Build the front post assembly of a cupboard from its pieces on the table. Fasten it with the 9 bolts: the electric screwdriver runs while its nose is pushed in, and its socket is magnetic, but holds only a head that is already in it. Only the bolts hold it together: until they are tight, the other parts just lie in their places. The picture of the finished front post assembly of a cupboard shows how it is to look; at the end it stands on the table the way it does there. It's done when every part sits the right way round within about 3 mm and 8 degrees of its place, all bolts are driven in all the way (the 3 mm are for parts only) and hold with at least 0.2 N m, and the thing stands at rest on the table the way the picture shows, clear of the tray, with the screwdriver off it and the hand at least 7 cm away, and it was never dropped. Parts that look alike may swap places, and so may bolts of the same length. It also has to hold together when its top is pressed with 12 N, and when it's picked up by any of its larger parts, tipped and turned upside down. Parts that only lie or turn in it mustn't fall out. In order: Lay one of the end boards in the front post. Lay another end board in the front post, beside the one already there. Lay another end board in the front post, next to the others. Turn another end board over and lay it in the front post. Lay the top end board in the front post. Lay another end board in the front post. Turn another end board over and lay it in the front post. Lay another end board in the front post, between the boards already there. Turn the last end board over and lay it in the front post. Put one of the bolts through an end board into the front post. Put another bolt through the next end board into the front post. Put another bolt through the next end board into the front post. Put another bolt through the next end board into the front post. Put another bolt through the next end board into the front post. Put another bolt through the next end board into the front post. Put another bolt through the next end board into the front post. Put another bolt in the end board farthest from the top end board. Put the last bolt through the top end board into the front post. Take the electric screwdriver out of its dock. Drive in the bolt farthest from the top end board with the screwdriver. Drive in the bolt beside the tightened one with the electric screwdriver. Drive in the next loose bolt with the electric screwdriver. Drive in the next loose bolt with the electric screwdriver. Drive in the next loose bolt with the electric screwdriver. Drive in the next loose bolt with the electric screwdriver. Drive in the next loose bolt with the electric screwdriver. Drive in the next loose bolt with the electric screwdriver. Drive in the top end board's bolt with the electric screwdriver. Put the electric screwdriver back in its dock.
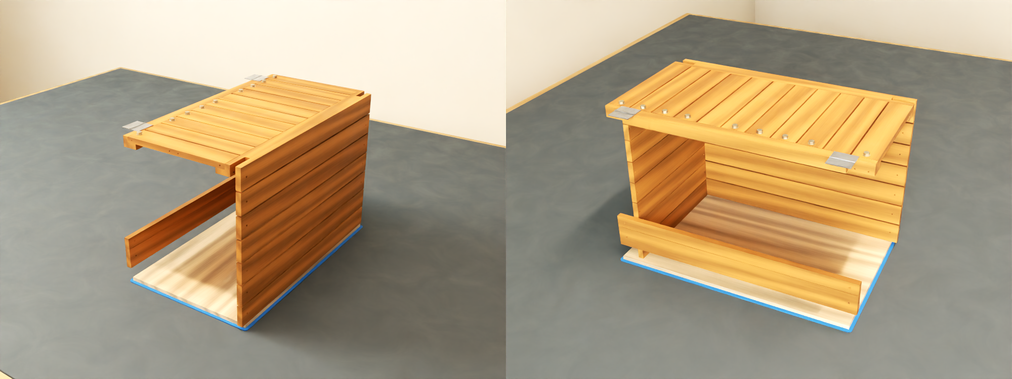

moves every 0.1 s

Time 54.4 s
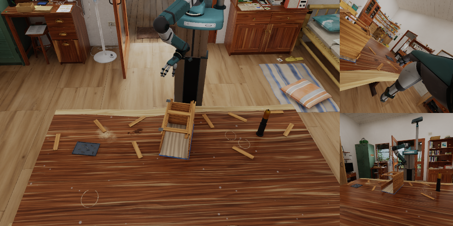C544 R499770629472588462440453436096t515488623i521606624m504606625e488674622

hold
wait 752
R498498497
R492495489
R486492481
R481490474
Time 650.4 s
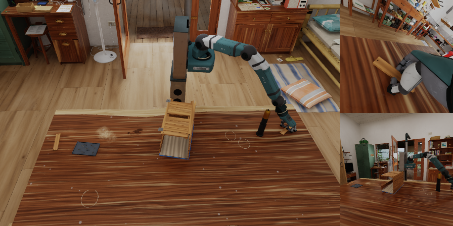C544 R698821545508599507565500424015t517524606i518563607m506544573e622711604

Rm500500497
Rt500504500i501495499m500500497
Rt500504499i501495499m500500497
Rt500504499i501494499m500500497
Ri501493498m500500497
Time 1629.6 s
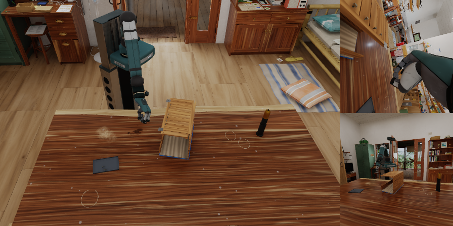C544 R463762503474584453565479427000t518540607i519553608m507543572e441661609

R516500513497494503500
R515501513498494503500
R515501513498494503500
R515500514497494503500
R515499514497494503500
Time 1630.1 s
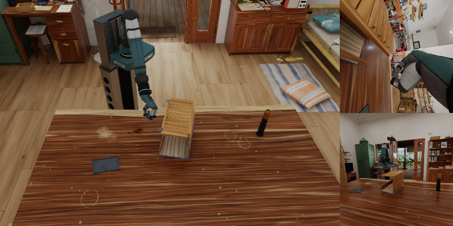C544 R471762510474580446574480435000t518540607i519553608m507543572e444659612

R515500515497494503500
R514501514498494503500
R514500514497494503500
R514500514497494503500
R513501514497494503500
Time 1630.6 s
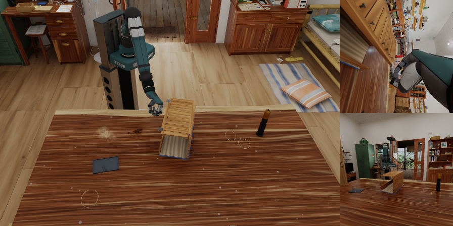C544 R479761517475575439581482445000t518540607i519553608m507543572e447657615

R513502515497494503500
R513502515497494503500
R513501515497494503500
R513501516497494503500
R512501516497494503500
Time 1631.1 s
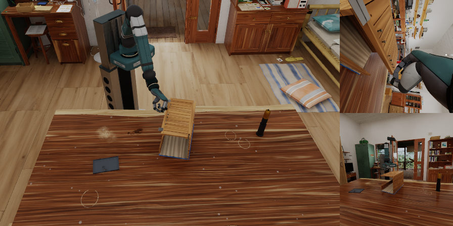C544 R486762525478570432588484455000t518540607i519553608m507543572e450656618

R512500516497494503500
R511500516497495503500
R511502516497495502500
R512503516497494502500
R512502516496494503500
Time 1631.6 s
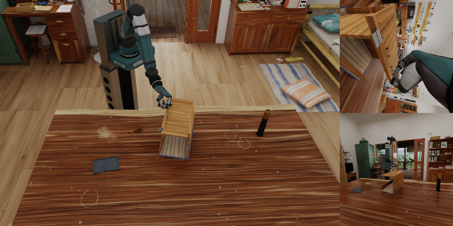C544 R492763533482564426593486465000t518540607i519552608m507543572e452655621

R511500517496494503500
R510500518496494503500t500501499
R510500518496494503500
R510500517496494503500
R510500517497494503500
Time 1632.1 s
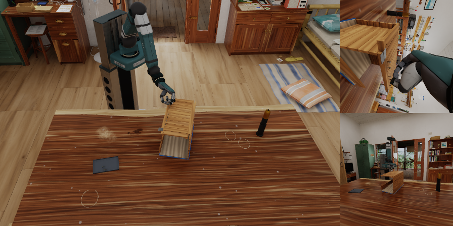C544 R498762542486558419597490476000t518540606i519552608m507543572e455654624

R509500517497495502500
R508501517496495502500
R508502516496494502500
R508502516496495503500
R507502515497495502500
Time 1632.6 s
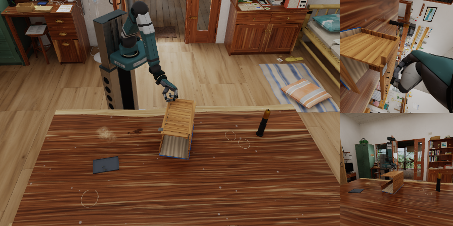C544 R502763550492551415599493486000t518540606i519552608m507543572e457653626

R505504512497496502500
R503507507
R502509502
R501510500
R501508500
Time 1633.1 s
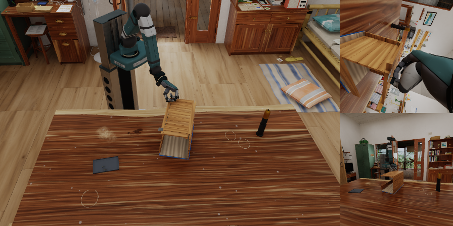C544 R504767552493550413599494489000t518540606i519552608m507543572e460656624

hold
R500501500
hold
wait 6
Ri500499499
hold
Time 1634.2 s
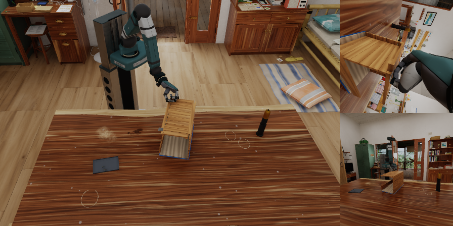C544 R504767552493550413599494489000t518540606i519552608m507543572e460656624

hold
hold
hold
hold
hold
hold
hold
hold
hold
hold
hold
hold
hold
hold
hold
hold
hold
hold
hold
hold
R500501501
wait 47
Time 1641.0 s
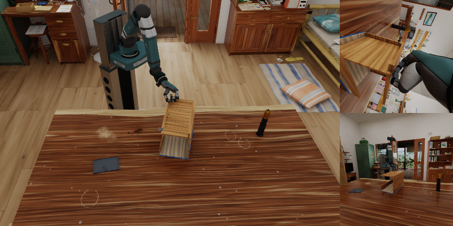C544 R504768553494550413599494489000t518540606i519553608m507543572e461657623

Rt500501500i500499500
Rt500498500i500502500
Rt500496500i500504500
Rt500493500i499508500
Rt499487501i498515500m500500501
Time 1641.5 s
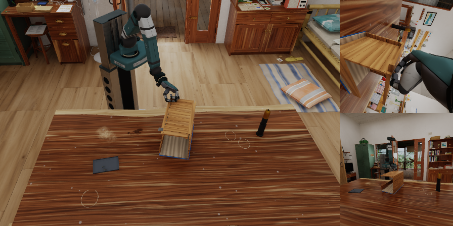C544 R504767553494550413599494489001t517535606i518559608m507543572e461657623

Rm500500502
Rt500490501
Rt501493501
Rt501495500
Rt501498499
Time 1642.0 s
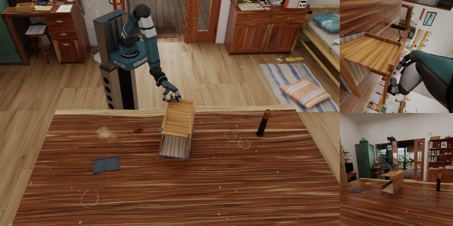C544 R504767553493550413599494489018t516523607i517569608m507543574e461656624

Rt501500499
hold
Rt501501500
hold
R500500500500500500500
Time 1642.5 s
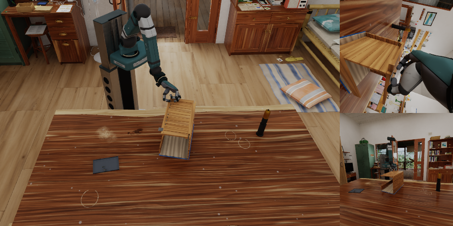C544 R504767553493550413599494489018t516524606i517569608m507543574e461656623

hold
Rt502501501
hold
hold
hold
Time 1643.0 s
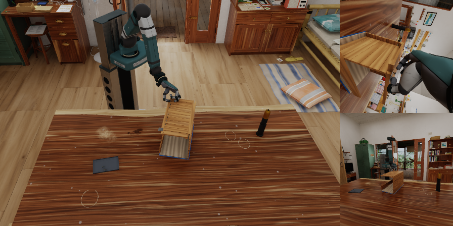C544 R504767553493550413599494489017t517524607i517569608m507543574e460656624

hold
hold
hold
Rt501500500
hold
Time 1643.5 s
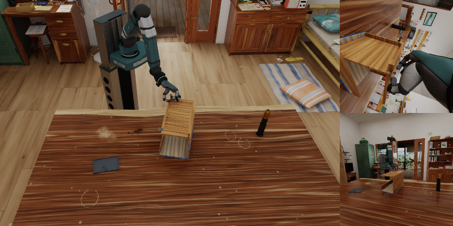C544 R504767553493550413599494489017t517524607i517569608m507543574e460656624

hold
hold
hold
hold
hold
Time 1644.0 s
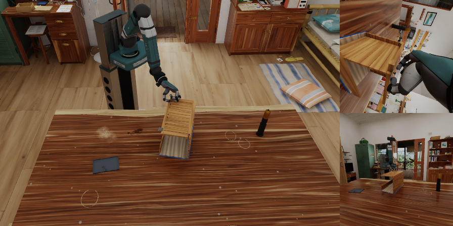C544 R504767553493550413599494489017t517524606i517569608m507543574e460656624

hold
hold
hold
Rt501500500
Rt501500500
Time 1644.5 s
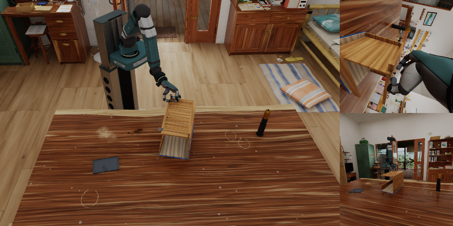C544 R504767553493550413599494489017t517524606i517569608m507543574e460656624

Rt501500500
Rt501500500
Rt501500500
Rt501500500
Rt501500500
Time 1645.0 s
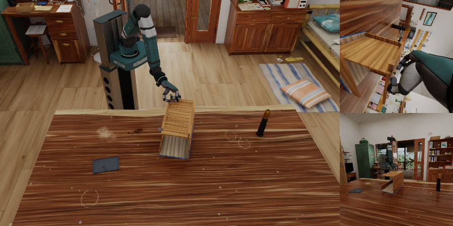C544 R504767553493550413599494489017t517524606i517569608m507543574e461656624

Rt500499500
Rt500499500
Rt500500501
Rt500501500
hold
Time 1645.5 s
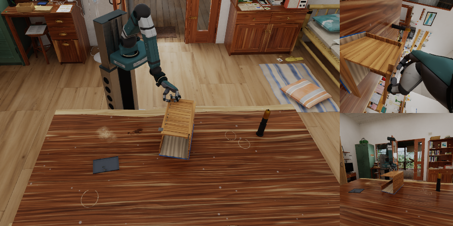C544 R504767553493550413599494489017t517524606i517569608m507543574e461656624

hold
hold
Rt501500500
Rt501499500
hold
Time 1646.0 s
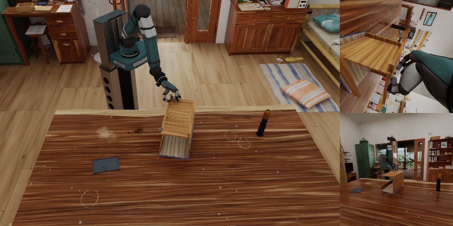C544 R504767553493550413599494489017t517525606i517569608m507543574e461656624

hold
hold
hold
hold
hold
